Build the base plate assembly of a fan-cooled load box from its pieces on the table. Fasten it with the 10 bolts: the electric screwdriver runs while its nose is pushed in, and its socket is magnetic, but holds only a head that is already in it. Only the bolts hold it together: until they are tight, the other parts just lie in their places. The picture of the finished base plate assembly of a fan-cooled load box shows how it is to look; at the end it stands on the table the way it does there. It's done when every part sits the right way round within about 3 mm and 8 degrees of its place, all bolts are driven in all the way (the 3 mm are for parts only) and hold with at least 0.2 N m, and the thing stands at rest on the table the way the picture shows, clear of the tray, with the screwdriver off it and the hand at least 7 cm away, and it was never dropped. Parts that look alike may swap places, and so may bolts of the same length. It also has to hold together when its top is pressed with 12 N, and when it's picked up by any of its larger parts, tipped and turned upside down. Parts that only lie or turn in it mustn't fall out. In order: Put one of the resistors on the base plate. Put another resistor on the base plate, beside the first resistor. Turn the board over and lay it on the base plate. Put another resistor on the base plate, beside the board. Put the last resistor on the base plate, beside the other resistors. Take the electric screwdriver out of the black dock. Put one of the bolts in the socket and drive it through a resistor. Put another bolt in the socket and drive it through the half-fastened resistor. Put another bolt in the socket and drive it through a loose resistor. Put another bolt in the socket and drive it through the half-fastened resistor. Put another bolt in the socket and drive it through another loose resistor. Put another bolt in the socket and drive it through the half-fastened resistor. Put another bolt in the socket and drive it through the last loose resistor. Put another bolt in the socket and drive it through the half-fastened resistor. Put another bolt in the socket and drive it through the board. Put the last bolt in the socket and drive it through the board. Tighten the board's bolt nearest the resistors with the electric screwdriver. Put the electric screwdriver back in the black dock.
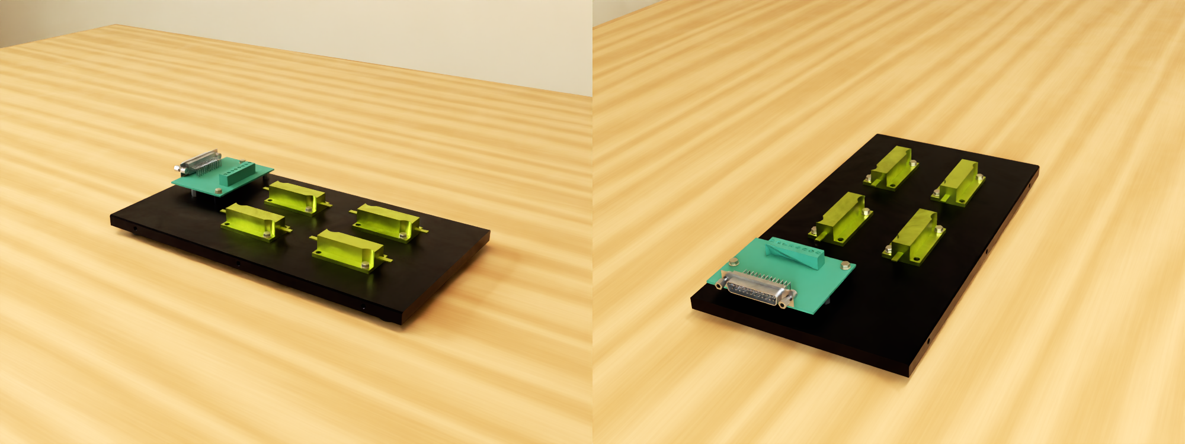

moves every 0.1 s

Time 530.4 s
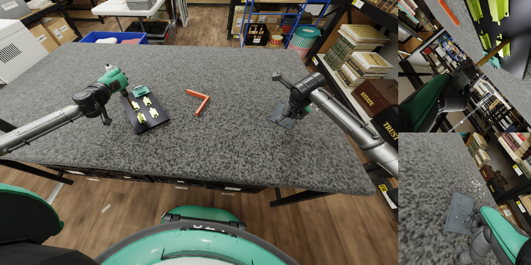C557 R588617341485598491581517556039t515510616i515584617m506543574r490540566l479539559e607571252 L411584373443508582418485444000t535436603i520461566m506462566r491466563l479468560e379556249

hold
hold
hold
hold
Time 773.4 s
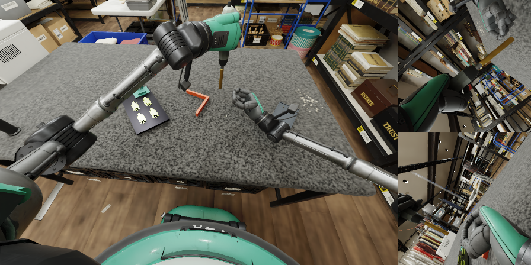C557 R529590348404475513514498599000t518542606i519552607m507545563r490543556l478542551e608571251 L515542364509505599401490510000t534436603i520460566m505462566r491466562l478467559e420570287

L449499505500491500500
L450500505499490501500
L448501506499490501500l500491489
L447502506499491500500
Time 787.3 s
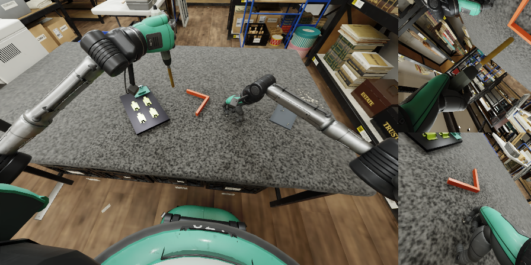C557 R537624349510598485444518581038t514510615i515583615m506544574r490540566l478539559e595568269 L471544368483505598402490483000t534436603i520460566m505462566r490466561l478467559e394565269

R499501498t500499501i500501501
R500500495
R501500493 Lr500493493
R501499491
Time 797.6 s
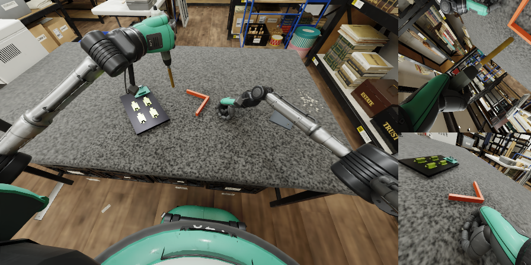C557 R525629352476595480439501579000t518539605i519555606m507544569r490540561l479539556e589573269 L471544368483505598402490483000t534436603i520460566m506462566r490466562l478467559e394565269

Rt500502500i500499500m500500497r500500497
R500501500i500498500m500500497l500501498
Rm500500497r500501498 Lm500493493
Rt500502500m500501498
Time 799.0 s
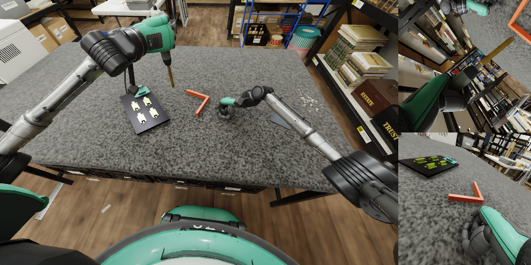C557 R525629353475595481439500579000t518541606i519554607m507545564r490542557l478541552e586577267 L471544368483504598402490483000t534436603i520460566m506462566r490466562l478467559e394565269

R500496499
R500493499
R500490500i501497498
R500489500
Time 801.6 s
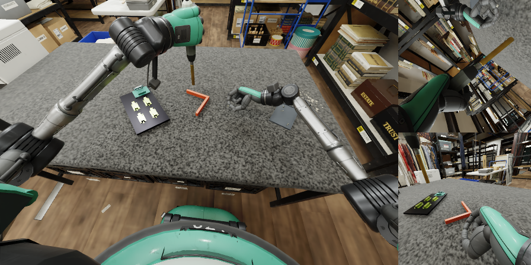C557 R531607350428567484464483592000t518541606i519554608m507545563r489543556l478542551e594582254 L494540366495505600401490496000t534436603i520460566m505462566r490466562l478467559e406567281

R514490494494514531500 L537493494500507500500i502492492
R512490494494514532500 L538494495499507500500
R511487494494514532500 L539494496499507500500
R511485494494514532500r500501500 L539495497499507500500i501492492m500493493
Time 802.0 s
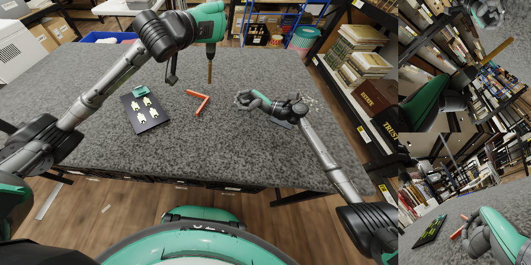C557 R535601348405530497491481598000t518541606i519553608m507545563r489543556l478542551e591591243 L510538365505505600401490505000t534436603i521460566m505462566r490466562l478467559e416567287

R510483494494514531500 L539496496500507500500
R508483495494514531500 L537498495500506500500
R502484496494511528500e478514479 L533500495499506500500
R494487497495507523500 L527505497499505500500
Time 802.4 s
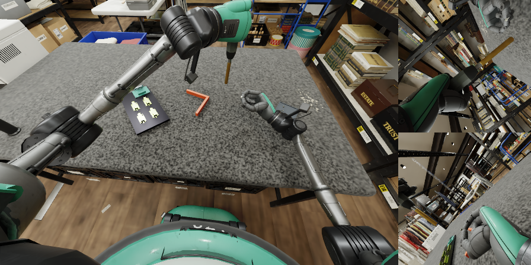C557 R538593347401490514515491599000t518541606i519553608m507545563r490543556l478542551e582598233 L525537363513505599401489513000t534436603i521460566m505462566r490466561l478467559e426566292

R486490499497503516500 L520507499499504499500i500492492
R480495502498499510500 L513510499
R479497503499496505500 L508509499500502500500e506507497
R483499502500496502500 L506510499
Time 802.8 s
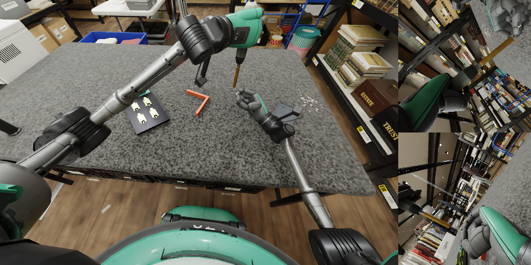C557 R532590348404475515516497599000t518541606i519553608m507545563r490543556l478542551e576600233 L531541363517505598402490517000t534436603i520460566m505462566r490466561l478467559e430568292

R489499500 L504508500
R495499500500499500500 L501507499499501500500
R499499500 L499504499
L499502499
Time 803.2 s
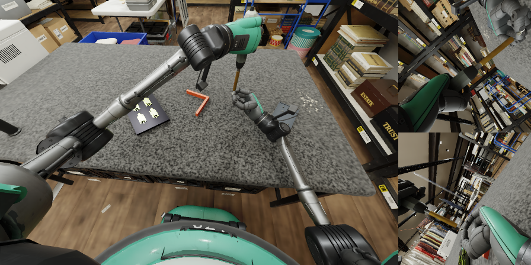C557 R529590348404474512514497599000t518541606i519553608m507545563r490543556l478542551e575600234 L532544363518505598402490519000t534436603i520460566m505462566r490466561l478467559e430570291

Li501492492
hold
hold
Lr500493493
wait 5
Lm501493492
Ri501496497
Rt500504498
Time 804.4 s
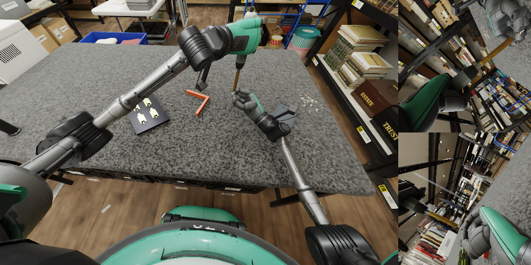C557 R529590348404474512514497599000t518541606i519553607m507545563r490543556l478542551e575600234 L532544363518505598402490519000t534436603i520460566m506462566r491466561l478467559e430570291

Lm500493493r499493492
hold
hold
R500499500500498500500
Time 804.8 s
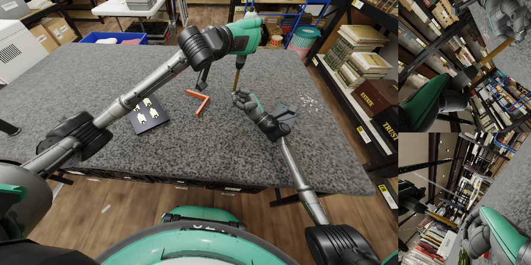C557 R529590348404474512514497599000t518541606i519553607m507545563r490543556l478542551e575600234 L532544363518505598402490519000t534436603i520460566m506462566r491466561l478467558e430570291

R500499501500492500500 Lm499493493r499493493l500493490
R501498501500487500500
R501498501500484500500
R500498501500483500500 Ll501493490
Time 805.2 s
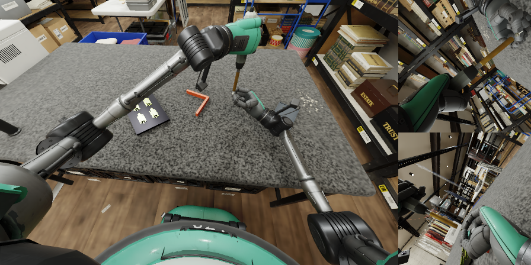C557 R529589347404474495496497600000t518541606i519553607m507545563r490543556l478542551e578597241 L532544363518505598402490519000t534436603i520460566m505462566r491466561l478467559e430570291

R500498501500483500500
R500497500500485499500
R500498500500491499500
Ll499491489
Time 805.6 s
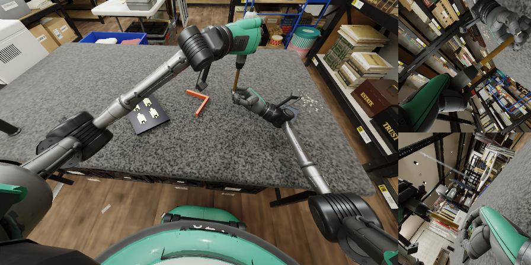C557 R529589347406474479479497598000t518541606i519553607m507545563r490543556l478542551e580593250 L532544363518505598402490519000t534436603i520460566m505462566r491466561l478467559e430570290

hold
hold
Lm500492494
Lr499493493
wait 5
Lm500493493
hold
hold
Lr499493494l500491489
hold
Li501492493
R500498499
R500495499
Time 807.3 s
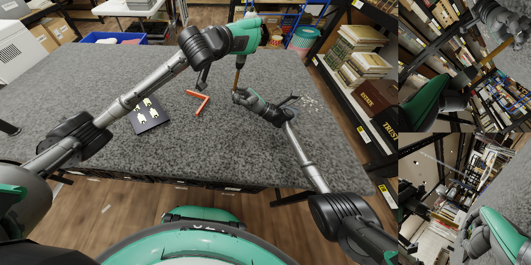C557 R529589347406475479479497598000t518541606i519553607m507545563r490543556l478542551e580593250 L532544363518505598402490519000t534436603i520460566m505462566r490465562l478467559e430570291

R500495499 Lr499493493
R500496500
R500497500
R500497500i501496498
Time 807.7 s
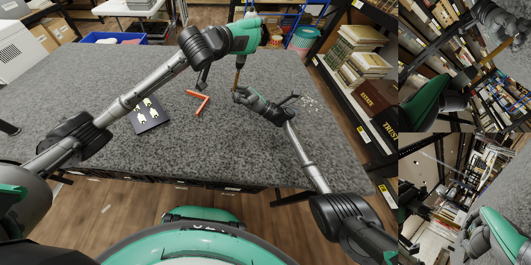C557 R529587347406475479479497598000t518541606i519553607m507545563r490543556l478542551e580593250 L532544363518505598402490519000t534436603i520460566m505462566r490465562l478467559e430570291

hold
R500499499
Li501492492
hold
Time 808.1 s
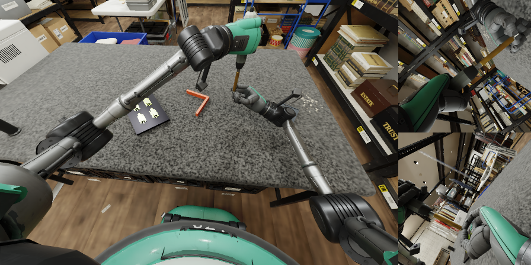C557 R529587347406475479479497598000t518541606i520553607m507545563r490543556l478542551e580593250 L532544363518505598402490519000t534436603i520460566m505462566r490465562l478467559e430570291

hold
hold
R500499500
R500499501
R500498502
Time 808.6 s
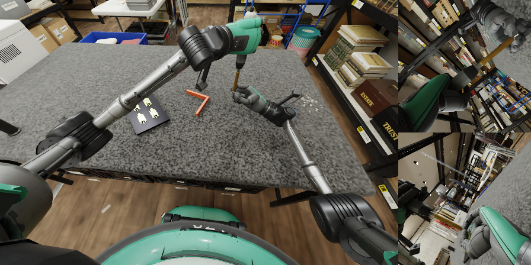C557 R529587347406475479479497598000t518541606i520553607m507545563r490543556l478542551e580593250 L532544363518505598402490519000t534436603i520460566m505462566r490465562l478467559e430570291

R500499501500499500500
R499499500500498500500 Ll499491489
R499499498500497500500
R499498498500497500500
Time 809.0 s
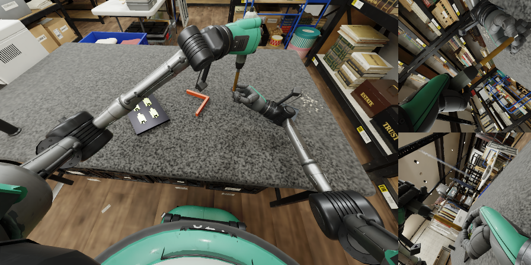C557 R529586347406475477477497597000t517541606i520553608m507545563r490543556l478542551e580592251 L532544363518505598402490519000t534436603i520460566m505462566r490465562l478467559e430570291

R501499498500497500500
R501499499
R501499500501498500500
R501499501500497500500
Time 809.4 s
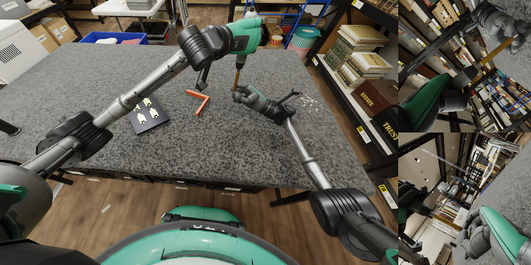C557 R530586347407475474474497596000t517541606i520553608m507545563r490543556l478542551e580591253 L532544363518505598402490519000t534436603i520460566m505462566r490465562l477467559e430570291

R500499502500497500500 Lr500493492
R499499501500497500500
Rt501504498 Ll500491489
R499499499500498500500
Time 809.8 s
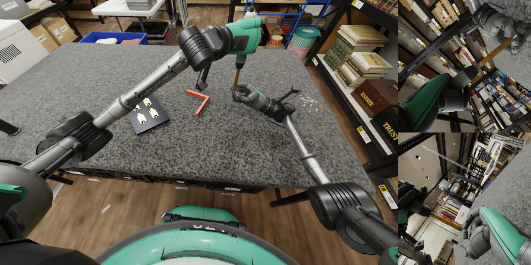C557 R530586347408474470470497595000t517541606i520553608m507545563r490543556l478542551e580590255 L532544363518505598402490519000t534436603i520460566m505462566r491466561l478467559e430570290

R499499499500497500500
R499499499500497500500 Lr499493493
R500499499500497500500
hold
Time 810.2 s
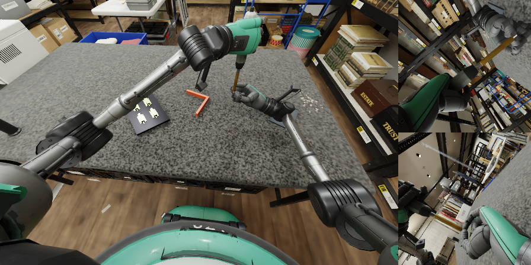C557 R530586347409474467466497594000t518541606i520553608m507545563r490543556l478542551e579589257 L532544363518505598402490519000t534436603i520460566m506462566r491466561l478467559e430570291

hold
R500499500
R500501500
R499502500
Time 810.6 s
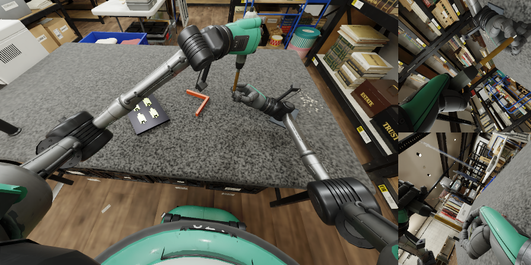C557 R530586347409474466466497594000t518541606i520553607m507545563r490543556l478542551e579589258 L532544363518505598402490519000t534436603i520460566m506462566r491466561l478467559e430570291

Lm500493492r499493493
hold
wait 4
Lm499493493
hold
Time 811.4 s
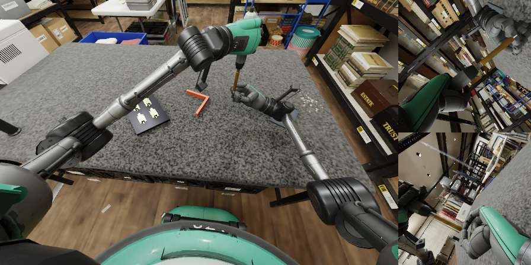C557 R529587347409474466466497594000t518541606i520553608m507545563r490543556l478542551e579589258 L532544363518505598402490519000t534436603i520460566m505462566r491466561l478467559e430570290

hold
hold
hold
hold
hold
Lm500492493
hold
hold
hold
hold
Li500492492l499492489
hold
hold
hold
Lm500492493
hold
Ll500492489
Li501492492
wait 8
Li502492493
hold
Rt501504497 Ll500492489
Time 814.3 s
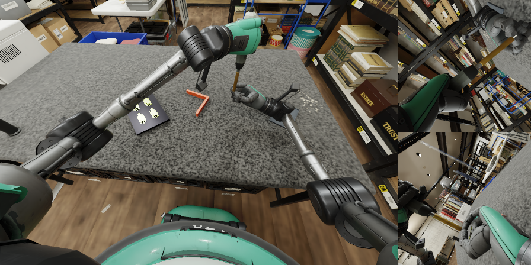C557 R529587347409474466466497594000t518541606i520553608m507545563r490543556l478542551e579589258 L532544363518505598402490519000t534436603i521460566m505462566r491466561l478467559e430570290

hold
hold
Ri500497498 Li500492492
hold
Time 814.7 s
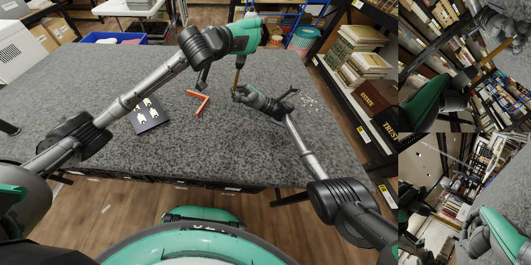C557 R529587347409474466466497594000t519541606i519553607m507545563r490543556l478542551e579589258 L532544363518505598402490519000t534436603i520460566m505462566r491466561l478467559e430570291

R500500500t500504498
Rt500501499i500499499
Rt500499500i501500500
Rt500498500i500501500 Ll501492488
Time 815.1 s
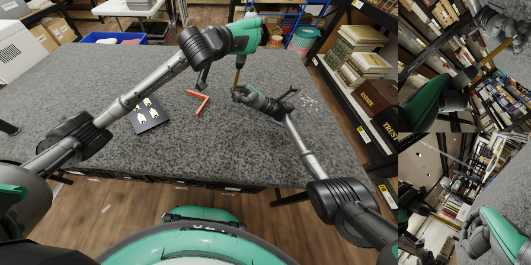C557 R530587347409474466466497594000t519540606i519553607m507545563r490543556l478542551e579589258 L532544363518505598402490519000t534436603i520460566m505462566r491466561l478467559e430570290

Rt500498500i500502500
Rt500498500i500503500
Rm500499504r500499502l500499501 Lr499493494
Rt499499500i499502500m500500506r500498506l501498505
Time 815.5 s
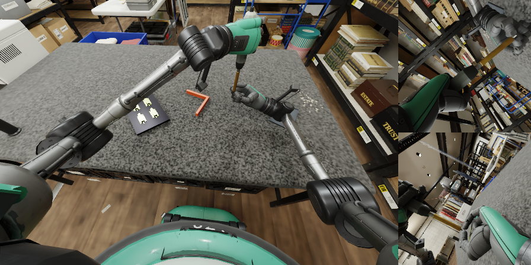C557 R529587347409474466466497594000t519538606i519556607m507544565r490543557l478541552e579589258 L532544363518505598402490519000t534436603i520460566m505462566r490465562l478467558e430570291

Rt499497500i499503500m500500506r500499504l500499503 Ll500492489
R500500499t499496500m499500506r500498506l501498505
R500501499m499499505r500499505l501499504
R504501501i500501501r500498503l501499504 L498498499r499493493
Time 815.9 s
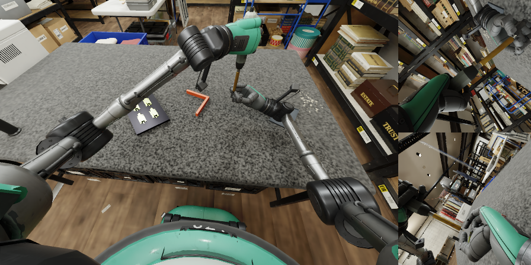C557 R530587347409474466466497594002t518535606i518559607m506543572r490540564l479539558e579589258 L532544363518505598402490519000t534436603i520460566m505462566r490465562l478467558e430570291

R509501503m500500502r500500502 L495496500
R518502506501500498500r500500501l500500501 L487493501500499500500
R525505507501500495500m500500501l500500501 L479492503m501492493
R534508509501502489500m500500501 L467493505499497500500
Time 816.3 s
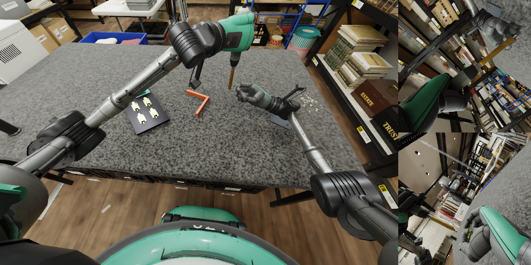C557 R537589350408478466466498594002t518534606i519560608m506543574r490540566l479539559e580586261 L526542364517504598402490518000t534436603i520460566m506462566r490465562l478467558e426569290

R538510509501504483500e525483505 L457494507499495500500
R541511507502505476500 L451498508499493500500l499492489
R541511504503506471500 L450501509500490501500m500493493
R541512503503507467500t500501501 L449505509500488501500
